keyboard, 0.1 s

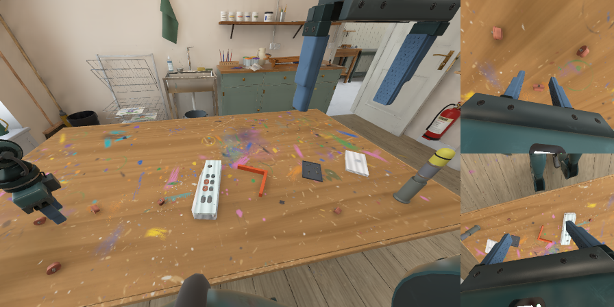R 146 64 206, 0 100 1, -98 0 -18, 110. L -488 408 267, 1 100 0, -75 1 67, 50. Base. Camera 1248, 0 60 80, 100 0 0

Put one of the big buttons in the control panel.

B 15 -12 0.0
